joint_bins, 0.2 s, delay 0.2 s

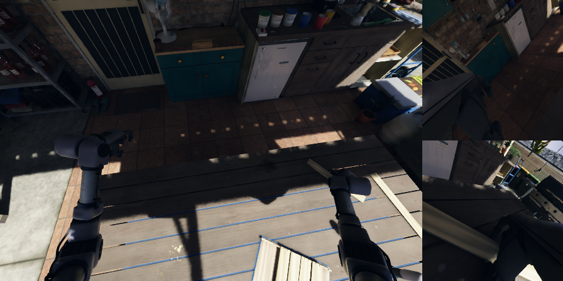R joints 16 35 46 10 -39 43, 453 -686 758, 0 0 -100, 61 -79 0, 30, tips 16 15 108, 24 77 110, 5 44 74, -11 40 66, -27 38 59. L joints 18 28 107 32 -85 -1, 545 385 987, 0 0 -100, -98 17 0, 30, tips 16 -16 108, 24 -78 109, 5 -43 74, -11 -40 66, -27 -38 59. Torso joints 578. Base. Head 0 60. Camera 227 0 1595, 50 0 -87, 0 -100 0

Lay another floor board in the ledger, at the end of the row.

129 128 127 128 129 128 46 128 135 126 127 121 126 128 128 126 128 128 126 128 128 126 128 128 128 128 128 128 81 128 128 128 128 128 128 128 128 128 128 128 128 128 128 128 128 128 128 128 128 128
